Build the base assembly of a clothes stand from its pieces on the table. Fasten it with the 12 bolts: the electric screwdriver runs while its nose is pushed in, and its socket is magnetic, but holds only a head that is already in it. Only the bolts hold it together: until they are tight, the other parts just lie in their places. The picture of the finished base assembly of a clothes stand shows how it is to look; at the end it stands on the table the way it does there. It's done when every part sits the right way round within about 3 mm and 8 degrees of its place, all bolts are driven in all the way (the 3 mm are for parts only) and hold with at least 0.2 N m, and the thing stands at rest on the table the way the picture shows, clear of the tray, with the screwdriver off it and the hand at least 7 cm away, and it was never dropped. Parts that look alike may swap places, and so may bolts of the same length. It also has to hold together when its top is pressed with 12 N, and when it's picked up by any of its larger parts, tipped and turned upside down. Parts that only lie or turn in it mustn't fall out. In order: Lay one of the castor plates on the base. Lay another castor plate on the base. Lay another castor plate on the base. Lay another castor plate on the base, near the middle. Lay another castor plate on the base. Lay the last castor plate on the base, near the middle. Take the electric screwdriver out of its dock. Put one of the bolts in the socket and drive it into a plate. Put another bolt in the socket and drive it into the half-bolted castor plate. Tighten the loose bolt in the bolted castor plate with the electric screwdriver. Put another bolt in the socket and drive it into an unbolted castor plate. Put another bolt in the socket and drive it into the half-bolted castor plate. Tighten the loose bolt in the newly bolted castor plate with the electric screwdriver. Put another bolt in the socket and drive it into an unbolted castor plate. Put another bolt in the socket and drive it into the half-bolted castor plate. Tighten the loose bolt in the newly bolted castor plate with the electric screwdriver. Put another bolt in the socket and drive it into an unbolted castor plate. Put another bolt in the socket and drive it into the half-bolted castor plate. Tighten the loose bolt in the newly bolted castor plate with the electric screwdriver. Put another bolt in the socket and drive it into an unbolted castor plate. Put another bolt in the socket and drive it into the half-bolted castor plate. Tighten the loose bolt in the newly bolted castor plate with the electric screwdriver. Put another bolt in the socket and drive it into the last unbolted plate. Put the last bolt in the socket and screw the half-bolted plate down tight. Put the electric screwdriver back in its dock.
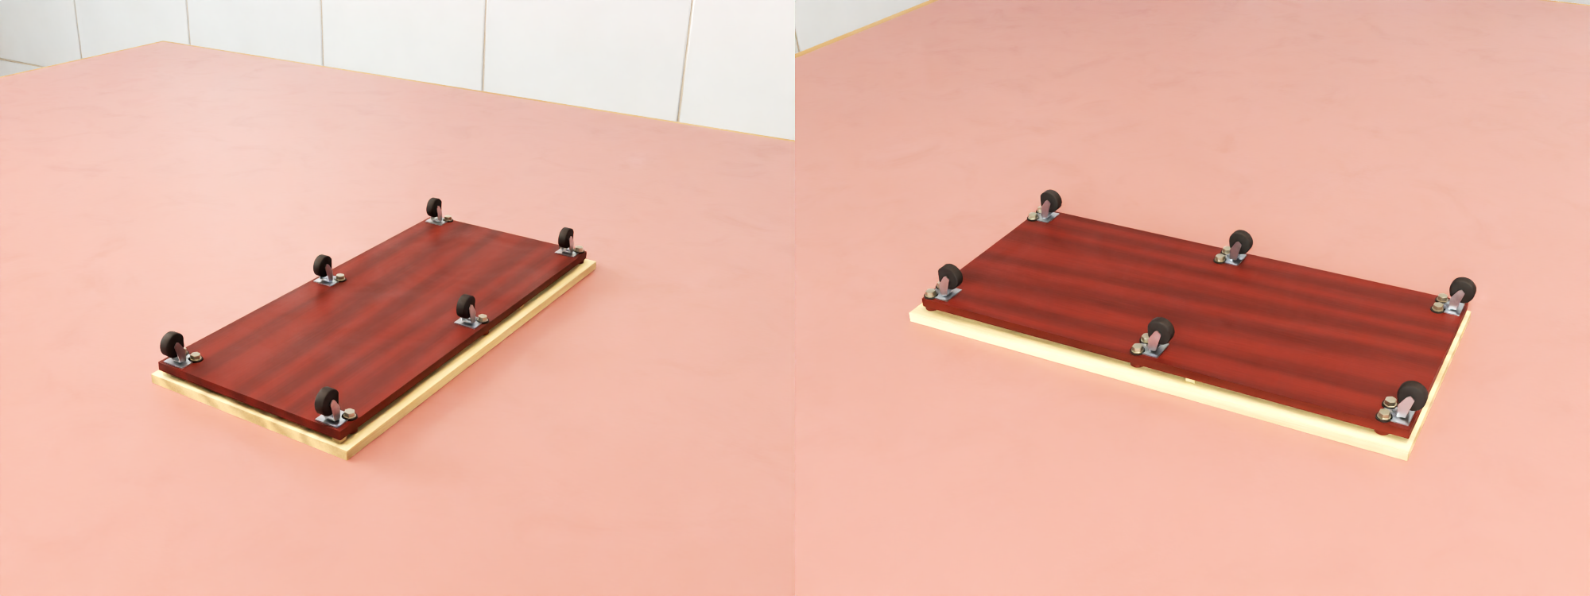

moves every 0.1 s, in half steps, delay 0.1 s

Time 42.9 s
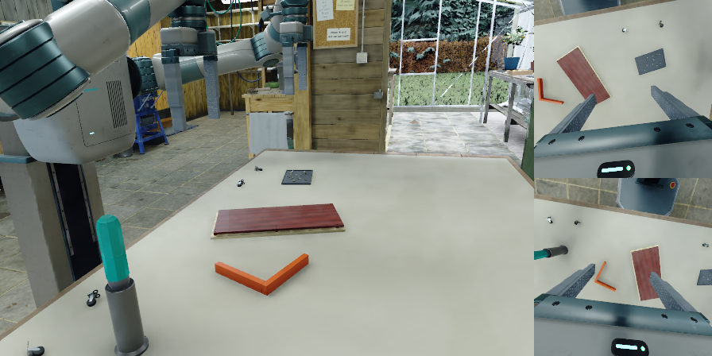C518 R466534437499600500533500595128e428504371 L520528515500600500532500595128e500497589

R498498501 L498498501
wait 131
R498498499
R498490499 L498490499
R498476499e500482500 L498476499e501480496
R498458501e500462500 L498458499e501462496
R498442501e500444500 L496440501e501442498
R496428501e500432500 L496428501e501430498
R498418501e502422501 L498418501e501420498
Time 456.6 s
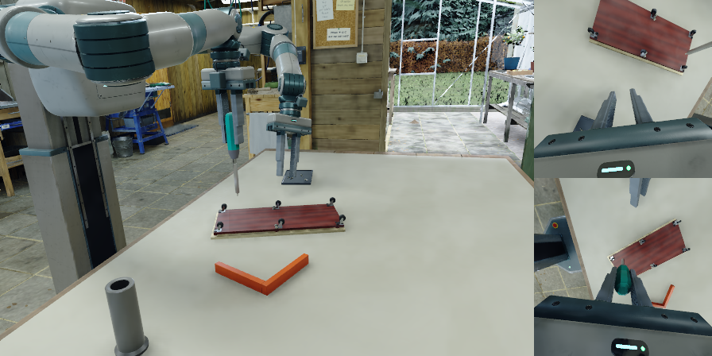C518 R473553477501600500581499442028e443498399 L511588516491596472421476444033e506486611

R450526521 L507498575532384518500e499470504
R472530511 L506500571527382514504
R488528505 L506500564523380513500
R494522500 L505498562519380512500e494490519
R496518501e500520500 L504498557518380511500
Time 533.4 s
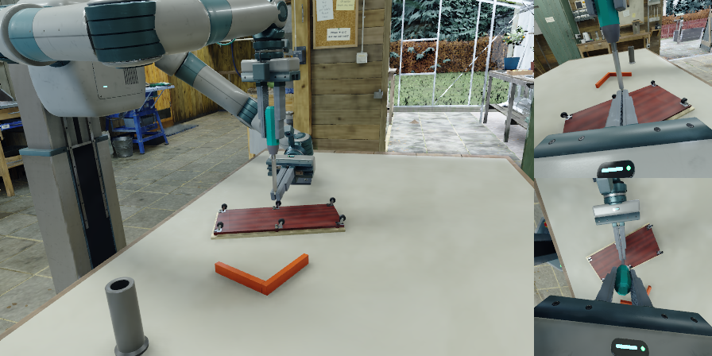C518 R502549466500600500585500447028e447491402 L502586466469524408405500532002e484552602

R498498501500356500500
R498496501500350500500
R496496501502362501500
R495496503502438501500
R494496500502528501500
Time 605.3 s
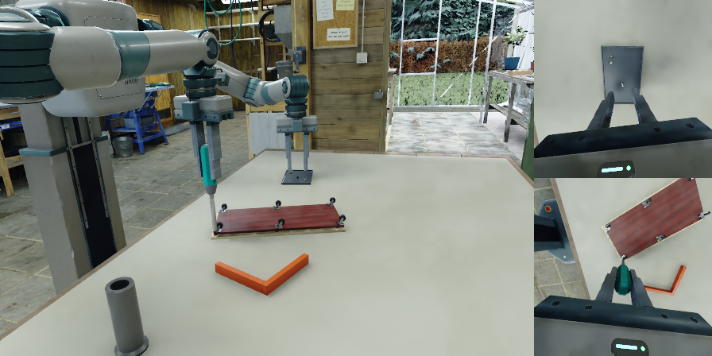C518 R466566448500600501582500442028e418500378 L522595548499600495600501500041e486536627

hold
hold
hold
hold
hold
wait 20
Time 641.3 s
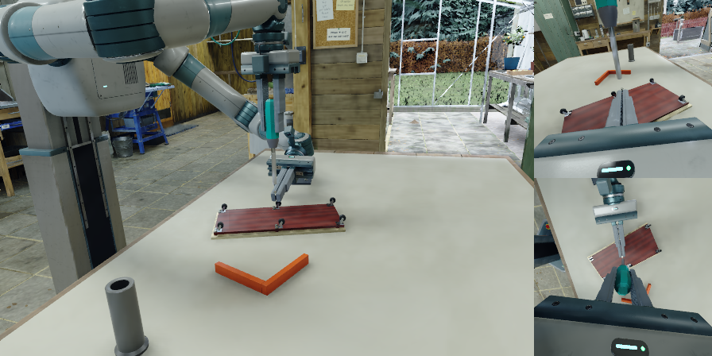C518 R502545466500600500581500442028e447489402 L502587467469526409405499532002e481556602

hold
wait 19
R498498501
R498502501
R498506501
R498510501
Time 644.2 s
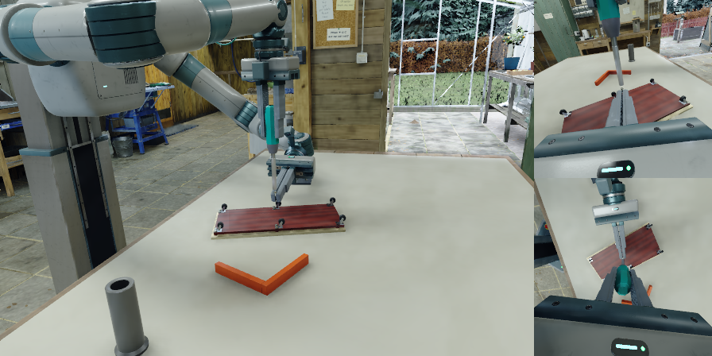C518 R502549466500600500581500442028e447491403 L502587467469526409405499532002e481556601

R499504502
R498504501
R498504501
hold
hold
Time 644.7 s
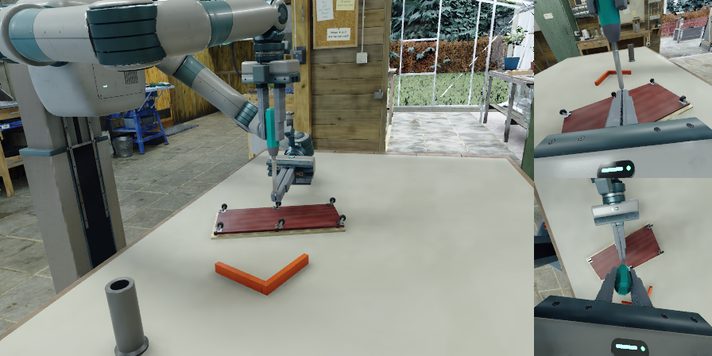C518 R502550466500600500581500442028e447492403 L502587467469526409405499532002e481556601

hold
hold
R498498499
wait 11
R498500501
R499500504
R499502504500470500500
R499502504501426498500
R498500501501384498500
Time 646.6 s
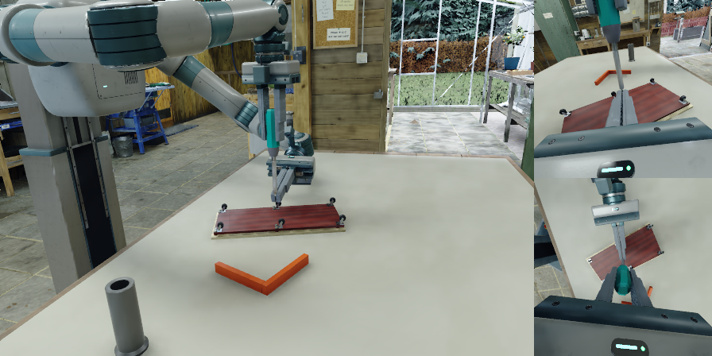C518 R503551467500600500585500448028e448492403 L502587467469526409405499532002e481556601

R498500501501360498500
R498500501500350500500
R498500501500348500500
R498500501500404500500
R497500503501494498500
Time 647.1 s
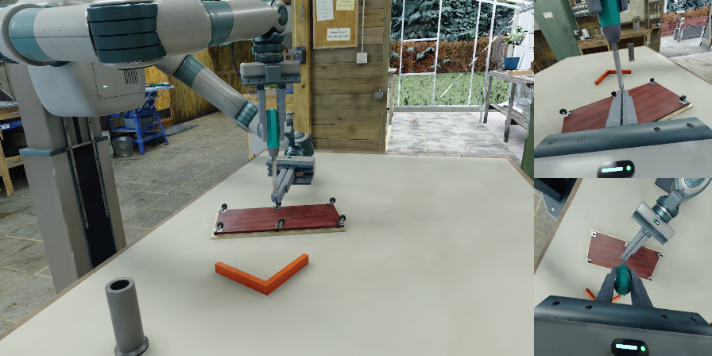C518 R503551467500600500596500528028e448491403 L502587467469526409405499532001e481556601

R498500501501576498500e500502500
R496500499501626498500
R499500498501646498500
R501500496501654498500
R502500499501656498500
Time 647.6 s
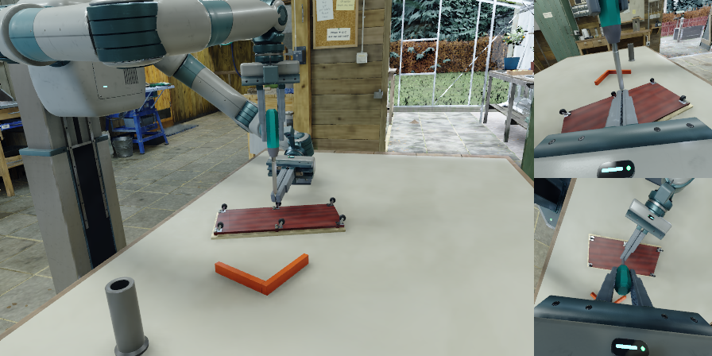C518 R503551467500600500599500485028e447492403 L502587467469526409405499532002e481556601

R500498500500656500500
R499498502501656498500
R496498501501654498500
R496498501501596498500
R496498499501506498500
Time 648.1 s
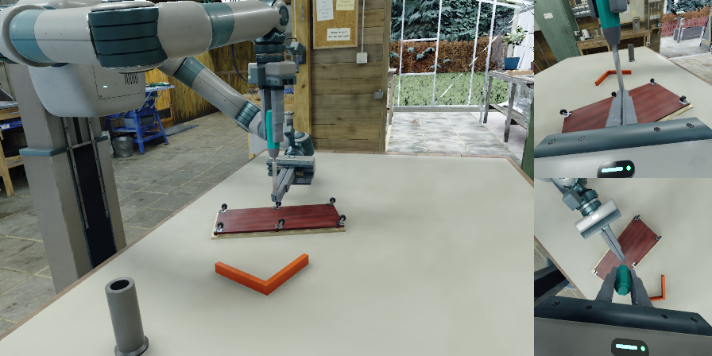C518 R502551467500600500537500407028e447493403 L502587467469526409405499532001e481556601

R498498499500424500500
R499498502500376500500
R499498502500384500500
R498498501500422500500
hold
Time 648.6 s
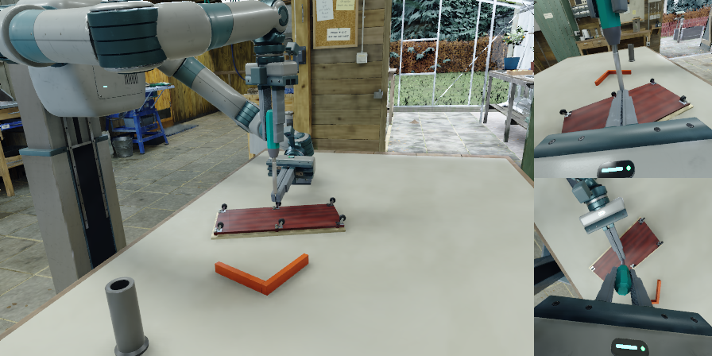C518 R503551467500600500575500434028e448493403 L502587467469526409405499532001e481556602

hold
hold
hold
hold
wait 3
L498498499500500500514
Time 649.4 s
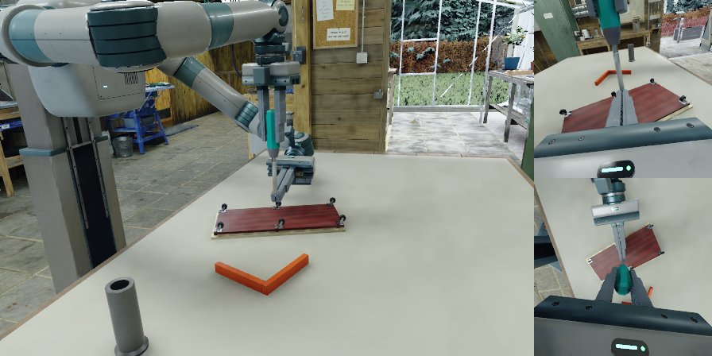C518 R503551467500600500582500442028e447493403 L502587467469526409405499532002e481556601

hold
hold
hold
R498494501 L500496506
L503492518e504490509
R498492501 L508490529
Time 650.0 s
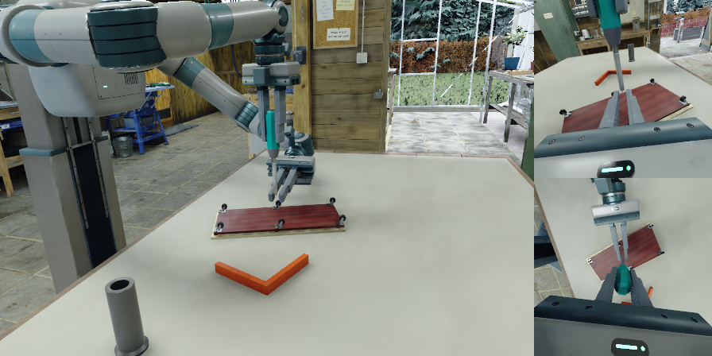C518 R503551467500600500582500442028e447493403 L502587467469526409405499532016e481556601

L510488536
L509490532
hold
R498496499
L499498504
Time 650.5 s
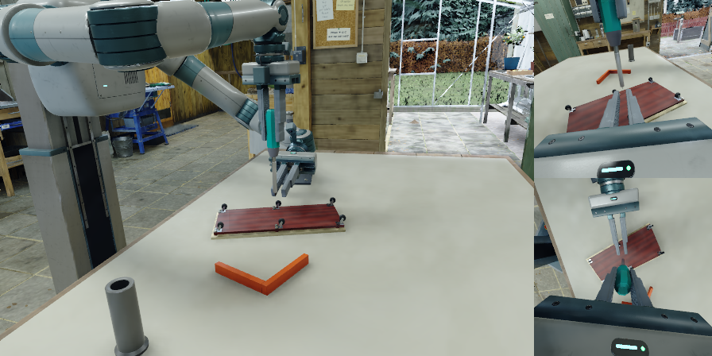C518 R503551467500600500582500442028e447492403 L504585473469526409405499532016e482554606

hold
L498498501
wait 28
L501496511499502496500
L505494526499504489504
L508494544499510466500
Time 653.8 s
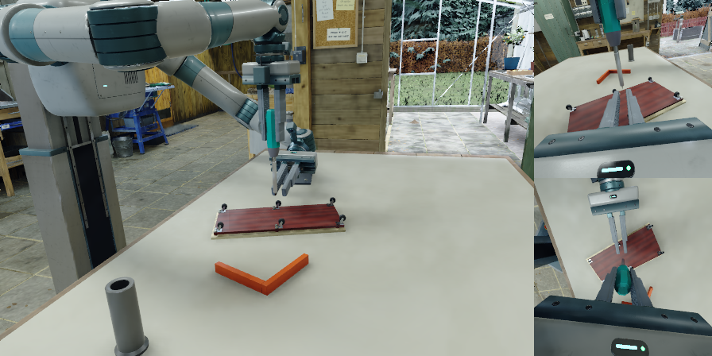C518 R503551467500600500582500442028e447492403 L505585474469526409406501533016e482553607

L507498556497518441503
R510498507 L506500566496530415500
R530502517 L503504574494540398505e510466551
R562504531 L504504578495548390500
R591504543 L504504578493554388500
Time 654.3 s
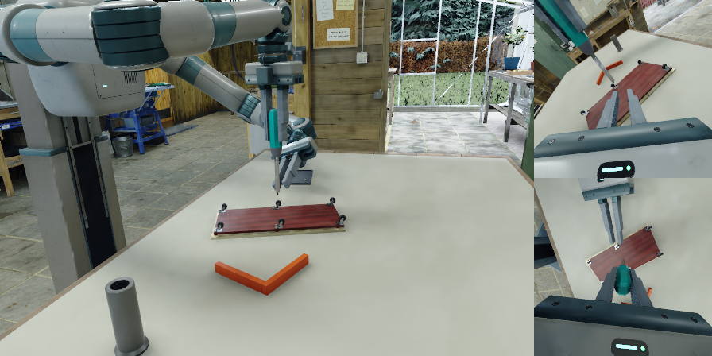C518 R507551469499600500582501442028e450493406 L506586487470541414427548549021e482548617

R612506552499500498500 L505504576493562388500
R621510558 L507504577495566390504
R619512558 L507504577495572394500e511460532
R613510554 L506506579497576397500
R588516542 L506504581498582401500
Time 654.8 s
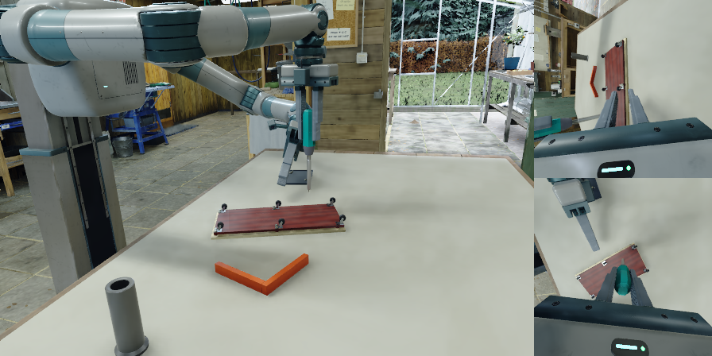C518 R529554479499600500581501442028e462492428 L508587502472560425504579562025e484541626

R557528527 L505504583496586405504
R528532512 L505500583497590410500
R510530503 L503500582498594414500
R500522500 L503500582499598418500
R498518499 L504500585500602423504e511458520
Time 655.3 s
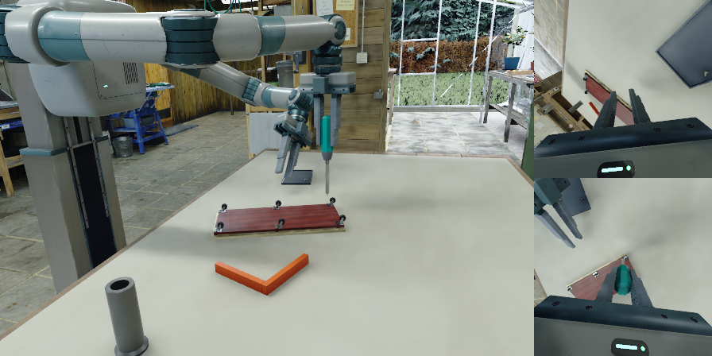C518 R537560483500600500582500442028e465494436 L509588518473576441578553533029e485534632

R498514499 L506502587500606429500
R498510499 L506504587501608434500
R498508499 L506504585503612438500
R498508499 L504502580504614443504
R499506498 L504500580504618449500
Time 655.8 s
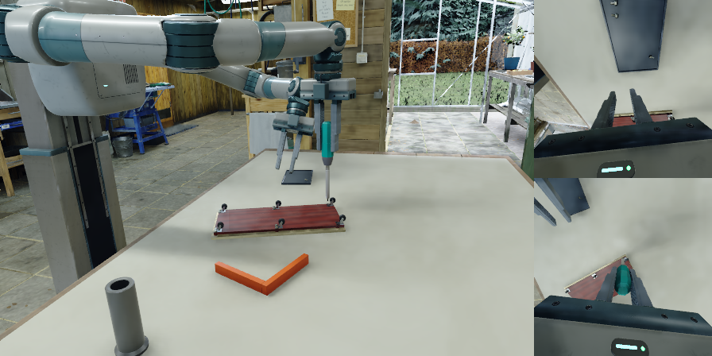C518 R537563483500600500582500442028e465495437 L511589535475589461593511466037e486526636

R499504498 L503502582505620456500
R499502498 L504500585505622460500
R499502498 L504500585506622466503
R499502498 L506498587508624471500e513466504
R499504498 L508498586511626478500
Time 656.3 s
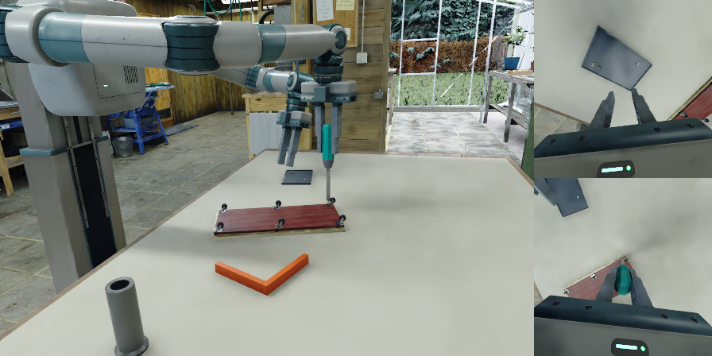C518 R538564483500600500582500442028e465496437 L512589552477596484539494408040e487521638

R498504499 L509496584511624482500
R498504501 L506496581512618489500
L504508566510594495500
L502524544507564498505
L500536521504534499500
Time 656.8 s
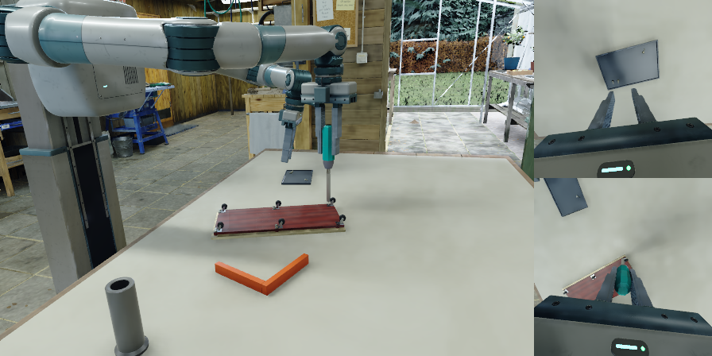C518 R538565483500600499582499442028e465497438 L513590566482598505468499405045e489516639

L500534508502516501497
L498530501
L496526499
L497518497
hold
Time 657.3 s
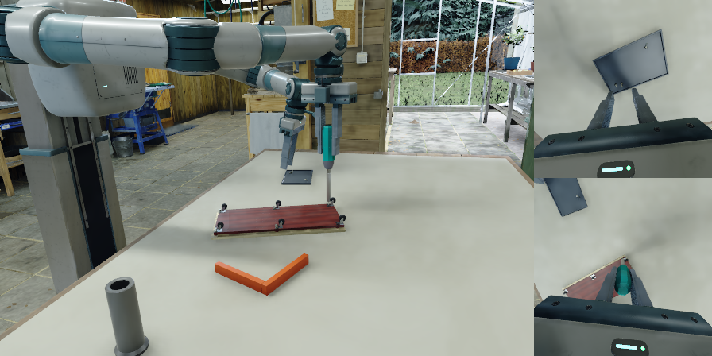C518 R538565483500600499582499442028e465497438 L513597567482598508461500408042e488519638

hold
hold
hold
L498498499
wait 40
R496500499 L498498499501496498503
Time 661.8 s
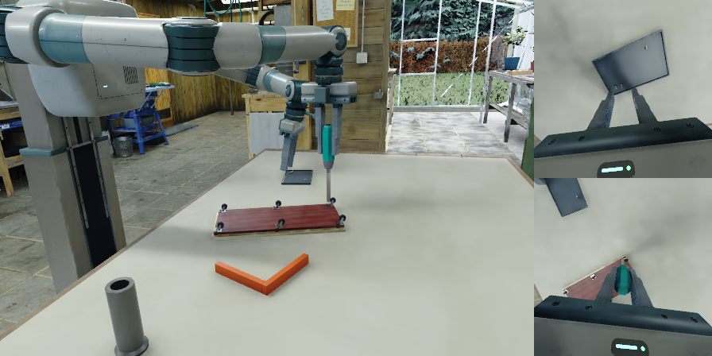C518 R538565483500600499582499442028e465497438 L513597567482598507461500408042e488519638

R496496499 L501498498501482496500
R496492499 L501500498504468495494
R496492501 L501500496504450493500
R494492500 L499500496505438491497
R494494498 L499500496505432489500
